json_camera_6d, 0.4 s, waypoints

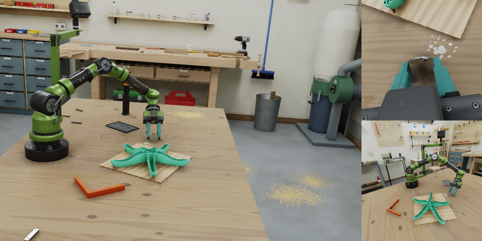R -127 73 1749, 6 90 -44, -98 -1 -17, 40. Camera 626, 7 -95 -30
{"arm": {"position": [-0.127, 0.073, 1.749], "rotation": [0.162, -0.441, -0.883, -0.985, -0.014, -0.173], "gripper": 0.040}}

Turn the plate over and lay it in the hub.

{"arm": {"position": [-0.128, 0.075, 1.755], "rotation": [0.168, -0.353, -0.920, -0.985, -0.016, -0.174], "gripper": 0.036}}
